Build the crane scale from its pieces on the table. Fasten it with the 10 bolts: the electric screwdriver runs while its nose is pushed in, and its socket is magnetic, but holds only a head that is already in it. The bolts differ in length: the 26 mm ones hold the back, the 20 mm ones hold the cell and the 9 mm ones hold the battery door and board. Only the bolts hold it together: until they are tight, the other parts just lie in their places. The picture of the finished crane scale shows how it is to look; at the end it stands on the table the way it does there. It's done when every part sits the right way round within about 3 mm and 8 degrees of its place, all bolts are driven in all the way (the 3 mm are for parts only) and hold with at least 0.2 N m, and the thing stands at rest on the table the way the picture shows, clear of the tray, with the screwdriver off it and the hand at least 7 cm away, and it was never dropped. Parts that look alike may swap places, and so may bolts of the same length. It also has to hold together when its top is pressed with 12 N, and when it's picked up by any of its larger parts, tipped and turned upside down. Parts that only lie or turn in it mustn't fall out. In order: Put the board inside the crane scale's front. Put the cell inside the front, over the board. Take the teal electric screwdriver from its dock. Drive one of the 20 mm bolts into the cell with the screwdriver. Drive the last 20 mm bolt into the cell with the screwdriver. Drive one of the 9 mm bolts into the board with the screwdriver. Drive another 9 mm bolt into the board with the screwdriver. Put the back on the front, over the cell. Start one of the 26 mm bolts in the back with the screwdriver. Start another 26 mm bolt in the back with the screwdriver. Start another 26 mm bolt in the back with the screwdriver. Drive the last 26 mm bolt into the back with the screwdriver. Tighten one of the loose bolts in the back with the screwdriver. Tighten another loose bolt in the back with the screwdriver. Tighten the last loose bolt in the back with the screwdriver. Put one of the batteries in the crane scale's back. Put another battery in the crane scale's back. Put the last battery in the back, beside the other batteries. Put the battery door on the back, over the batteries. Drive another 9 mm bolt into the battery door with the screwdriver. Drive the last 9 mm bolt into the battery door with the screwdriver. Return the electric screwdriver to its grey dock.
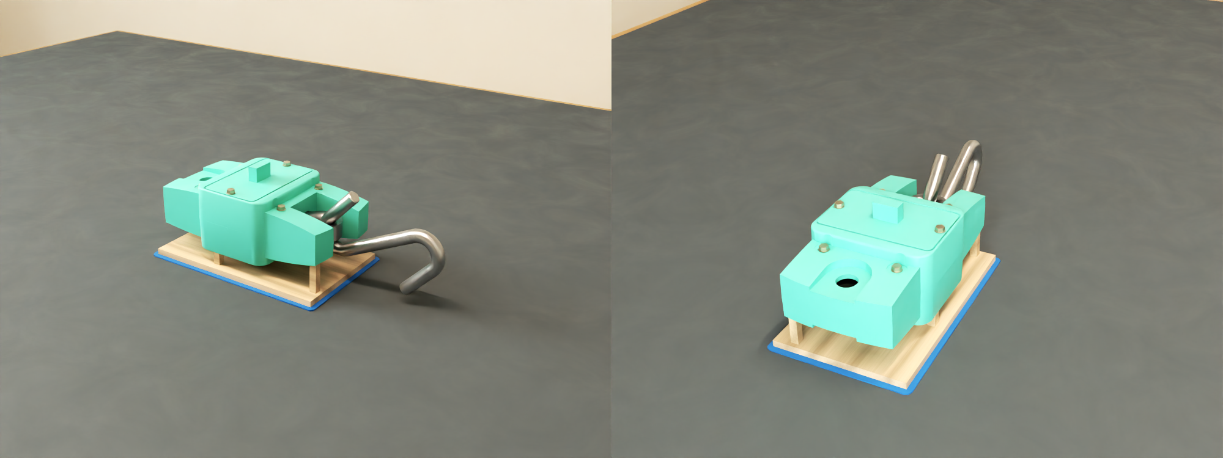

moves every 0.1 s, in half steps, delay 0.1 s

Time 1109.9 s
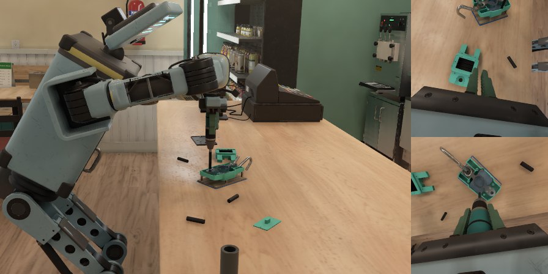C515 R509599642501600501509501400037e497540566 L514615720506580440400500491009e438587770

hold
hold
hold
hold
hold
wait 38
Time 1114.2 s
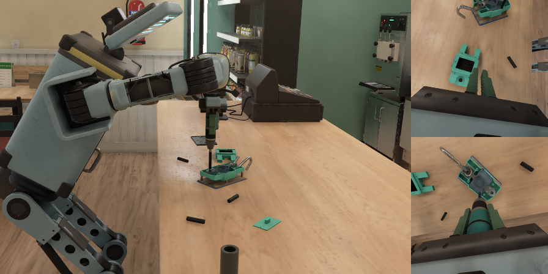C515 R509599642501600501509501400037e497540566 L514615720506580440400500491009e438587770

hold
hold
hold
hold
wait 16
L500502500500500500540
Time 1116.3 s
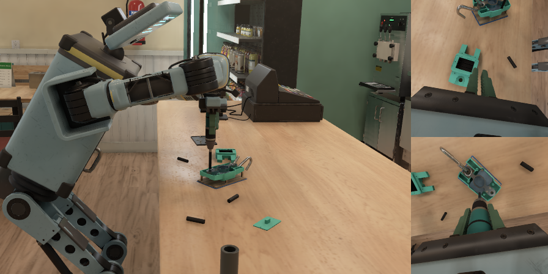C515 R509599642501600501509501400037e497540566 L514615720506580440400500491009e438587770

R500504500 L504506498506500500540
R500500500 L510510495512502499540
R500496500 L517520491522504501540
R500490500 L525532486534504502540
R500480498 L535544484548506503540
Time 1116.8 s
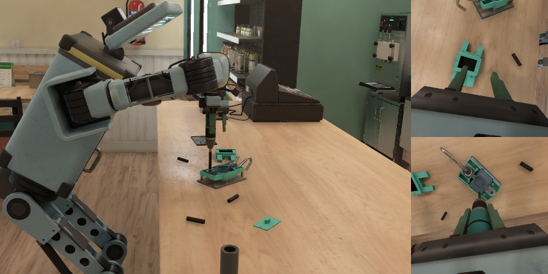C515 R509598642501600501509501400037e497539566 L517618718505587451400501493060e441588768

R500466496 L541550483556508502535
R501462488 L539544483554506502500
R504464476 L531536482546506503500
R505470452 L523526486534506502500
R503478428 L513514491522504501500
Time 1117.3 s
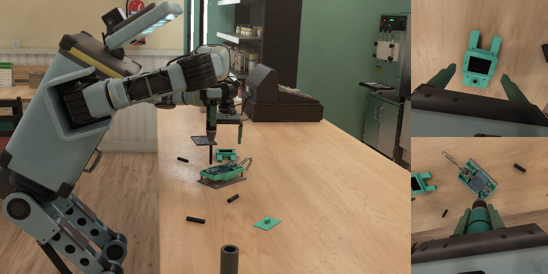C515 R509590636501600501510501400037e496536560 L527630713500600496400500500102e462588754

R504484414498500500500e481494421 L506506496
R508484405 L502502498
R507486401
R503486400e464504414
R501486400 L500500500502500500500
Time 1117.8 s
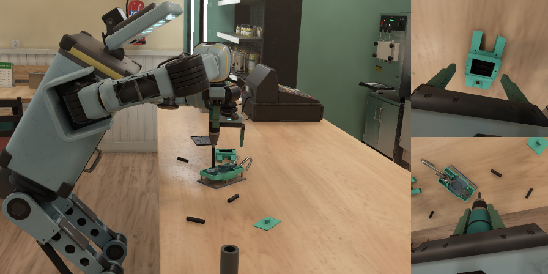C515 R511586610501600501510501400037e488536536 L528631713500600501400500501102e463589752

R501484400
R505486401e455508427
R510488403
R508488407
R506488407498502502500
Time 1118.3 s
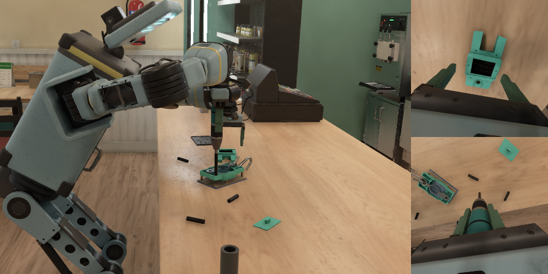C515 R512583586501600501510500400037e478539519 L528631713500600502400500501102e463588752

R505486418
R504490434e464506466
R503492456
R502492474
R501494486
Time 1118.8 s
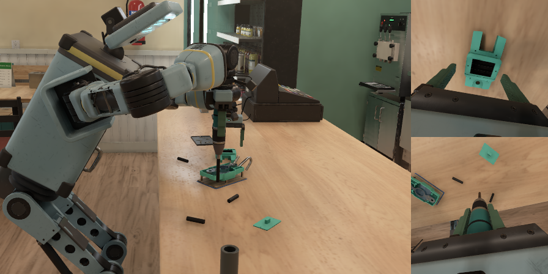C515 R513581568500600500509500400037e468542508 L528631713500600501400500501102e463588752

hold
hold
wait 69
L498502500
L498506500
L496508500498498500500
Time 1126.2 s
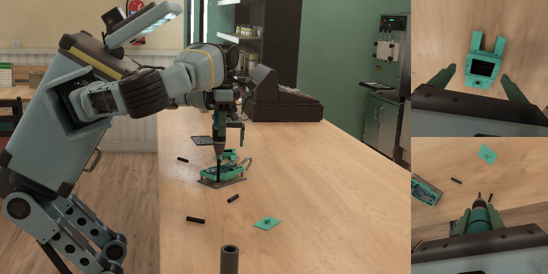C515 R513581566500600500509500400037e467543507 L528631713500600501400500501102e463588752

L494512500
L494514498
L494518498
L496520500
L496524500498498500500
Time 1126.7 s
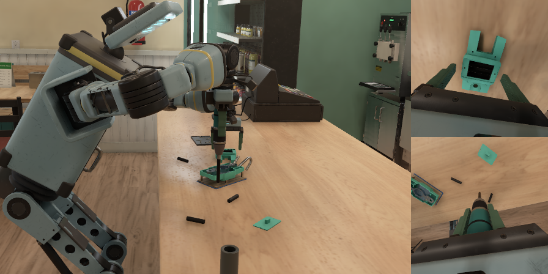C515 R513581566500600500509500400037e467543507 L526635713500600501400500500102e462590752

L498524500
L500520500
L500514498
L498510498
hold
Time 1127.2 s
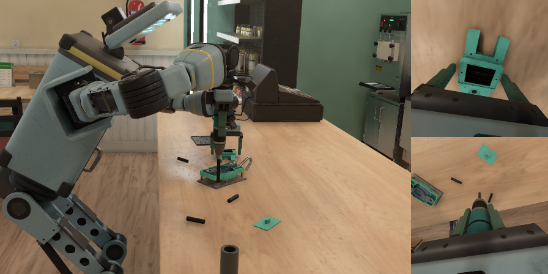C515 R513581566500600500509500400037e467543507 L526640713500600500400500499102e461592752

hold
L500500500500500498493
hold
L500500500500500500493
L500498500500500500493
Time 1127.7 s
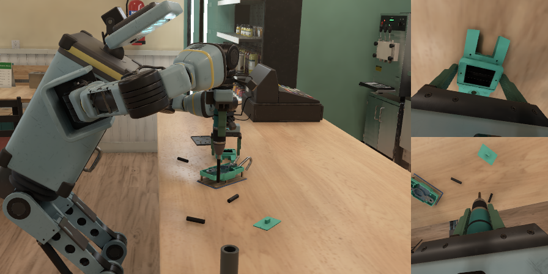C515 R513581566500600500509500400037e467543507 L526641713500600500400500499094e460593752

hold
L500500500500500500493
hold
L500500500500500500493
hold
L500500500500500500493
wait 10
L500496500
L500488500
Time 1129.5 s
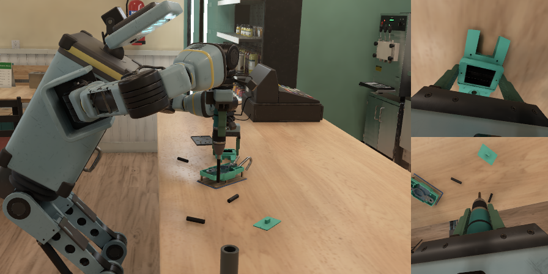C515 R513581566500600500509500400037e467543507 L526641713500600500400500499085e460593752

L500472500
L500460498500504500500
L498454494500516500500e510476505
L495454490500530500500
L497454480500550502500
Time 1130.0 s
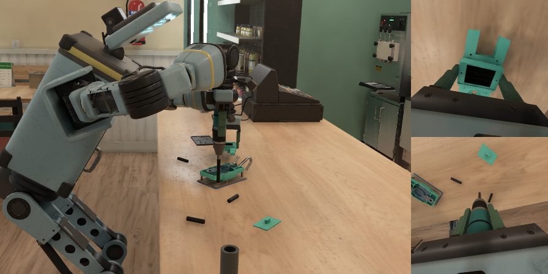C515 R513581566500600500509500400037e467543508 L526632712501600500400501508085e462589753

L498454470500566502500
L496460464500576500500
L495464460500580500500e522466493
L495470458500582500500e523458490
L497474456500582500500
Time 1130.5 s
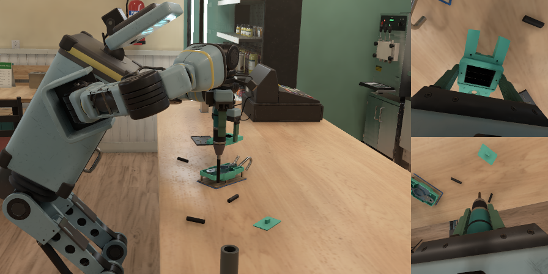C515 R513581566500600500509500400037e467543508 L525621702500600500427500568085e467582751

L497484450500582500500
L495492448500582502500
L496496446500582502500
L496498446500582500500e522490472
L496498446500582500500
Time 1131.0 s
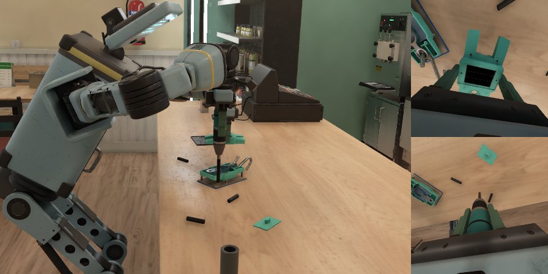C515 R513581566500600500509500400037e467543508 L524618688499600500498500600085e473579744

L496496446498582500500
L494498444498582500500
L494500442500582500500
L494502440500582500500
L494502442500582500500e520490465
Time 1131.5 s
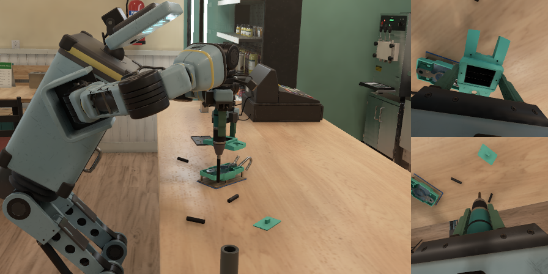C515 R513581566500600500509500400037e467543508 L523617672499600501570500572085e479577735

L494500444500582500500
L494498444500582500500
L494498442498582500500
L494498442498582500500
L492498442500582498500
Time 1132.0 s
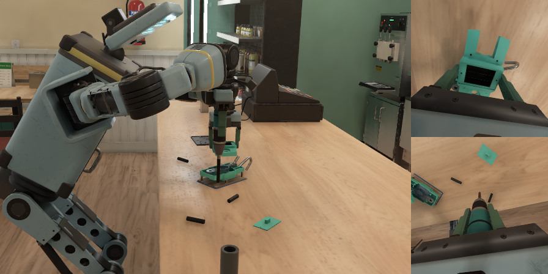C515 R513581566500600500509500400037e467543508 L521617656499600500600501501085e484575724

L492500442500582498500e513488457
L493504448500578500500
L493510456500570500500
L496520468500552500500
L499528480500534500500
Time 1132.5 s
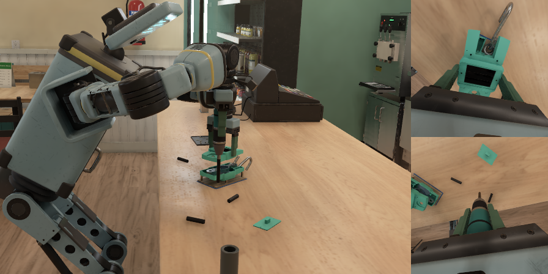C515 R513581566500600500509500400037e467543508 L519619642500600501576500435085e487573713

L499534492500516500500
L498534498
L498526500
L500514500
L500506498498502500500
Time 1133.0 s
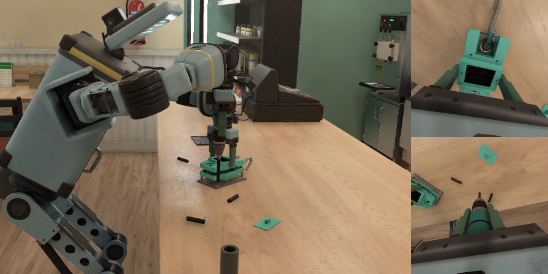C515 R513581566500600500509500400037e467543508 L519627641500600501569500427085e487577711

hold
L500498500500500500500
hold
hold
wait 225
L498500500500498502500
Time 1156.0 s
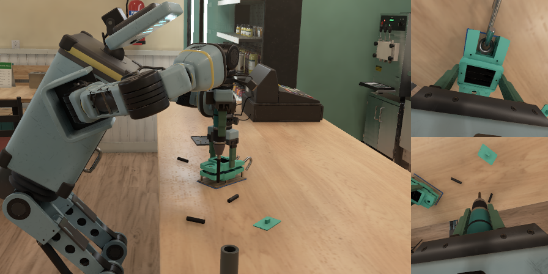C515 R513581566500600500509500400037e467543508 L519627640500600500568500427085e487578710

hold
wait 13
L500498498
hold
hold
hold
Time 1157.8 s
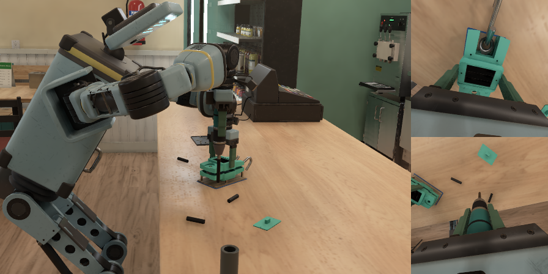C515 R513581566500600500509500400037e467543508 L519627640499600501569501427085e487578710

hold
hold
hold
hold
hold
hold
hold
hold
hold
hold
hold
L502500500
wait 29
L500500498
L500502498
L498504498
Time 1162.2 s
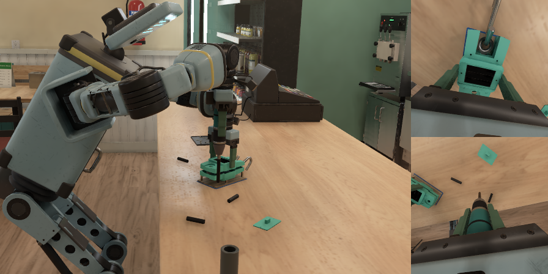C515 R513581566500600500509500400037e467543508 L519628640499600500569501427085e487578710

L498508500
L498510500
L500510500
hold
L500508502
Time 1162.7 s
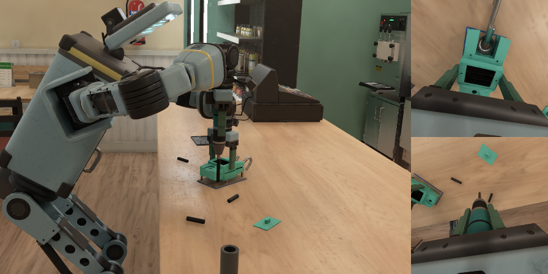C515 R513581566500600500509500400037e467543508 L519629640500600501569501427085e487579709

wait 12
L500504504
L500500504
L502494504
L502490504
hold
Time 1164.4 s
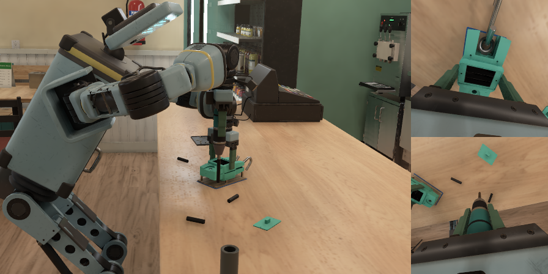C515 R513581566500600500509500400037e467543508 L519629640499600501569501427085e487579710

L500496500
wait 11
L500500500
L500502500
L500506500
L500508500e502496500
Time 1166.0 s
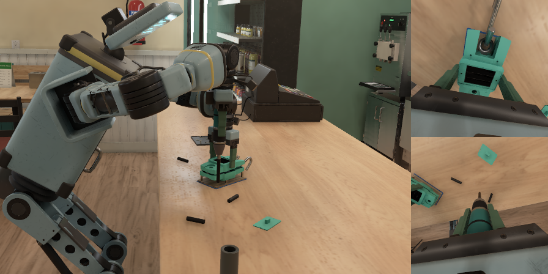C515 R513581566500600500509500400037e467543508 L519628640499600500569501427085e487578710

L500508500
L498506502
L498508502
hold
hold
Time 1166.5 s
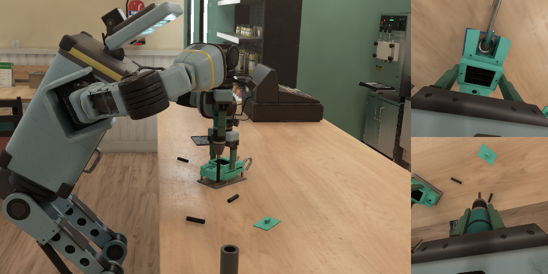C515 R513581566500600500509500400037e467543508 L519629640500600501569500427085e487578710

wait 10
L498506502
L498502502
L498498502
L498492500
L500488500
L500492500
hold
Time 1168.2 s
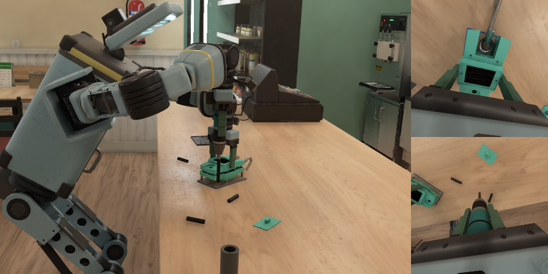C515 R513581566500600500509500400037e467543508 L519628640499600500569501427085e487577710

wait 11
L500500500
L500504500
L500508500
L498512500
L498510500
L498508500
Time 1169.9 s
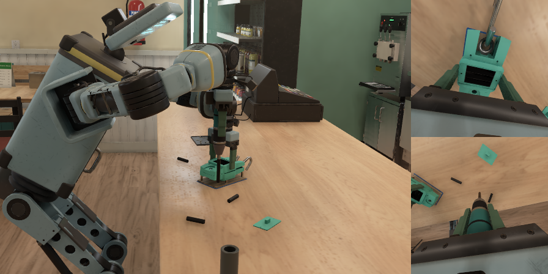C515 R513581566500600500509500400037e467543508 L519629640500600501569501427085e487578710

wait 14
L498502500
L498498500
L498492500
L500490502
L500492502
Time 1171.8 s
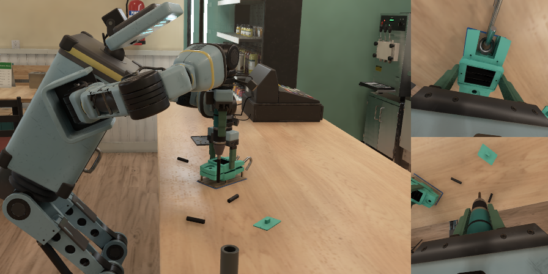C515 R513581566500600500509500400037e467543508 L519628640499600500569501427085e487578710

hold
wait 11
L500502498
L500504498
L500508500
L498510502
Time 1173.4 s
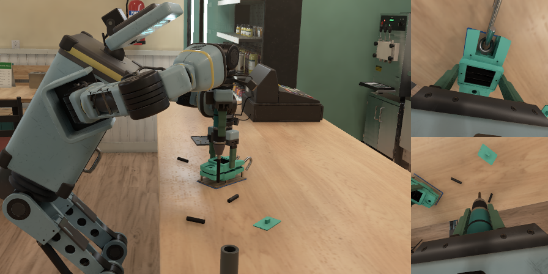C515 R513581566500600500509500400037e467543508 L519628640499600501569501427085e487578710

L498510502
hold
L500506500
hold
hold
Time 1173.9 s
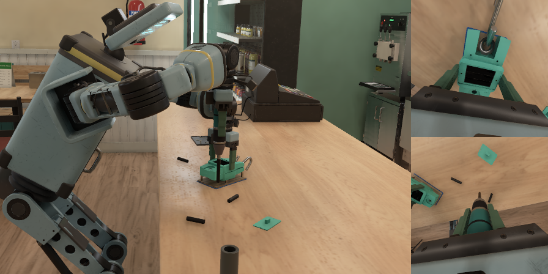C515 R513581566500600500509500400037e467543508 L519630640499600500569501427085e487579710

hold
hold
hold
hold
hold
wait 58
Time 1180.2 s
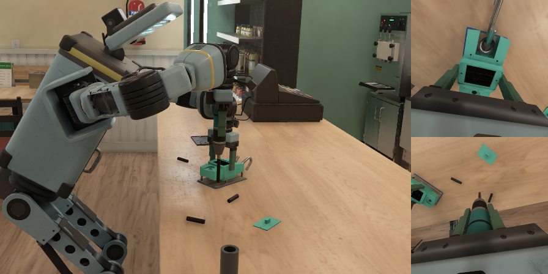C515 R513581566500600500509500400037e467543508 L519630640499600500569501427085e487579710

hold
hold
hold
hold
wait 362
L500502502502500500514
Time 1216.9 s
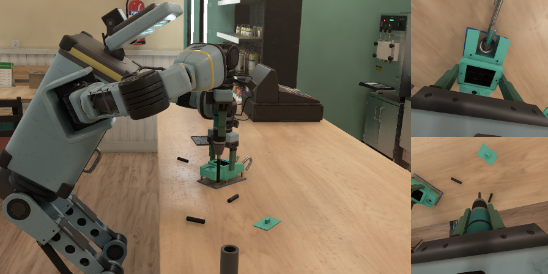C515 R513581566500600500509500400037e467543508 L519630640499600500569501427085e487579710

L500502502502500500510
hold
hold
hold
hold
hold
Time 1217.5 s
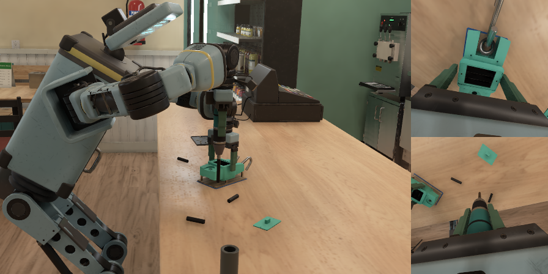C515 R513581566500600500509500400037e467543508 L519630640499600501569501427095e487579710

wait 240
R498498506 L500498500
R499498518502500500500e504490506 L500492500
R500498536506498500500 L500482500
R504500556508500501500 L500474500
R507502576512500501500 L498470506498498500500
R508500592516500501500 L496468524498490500500
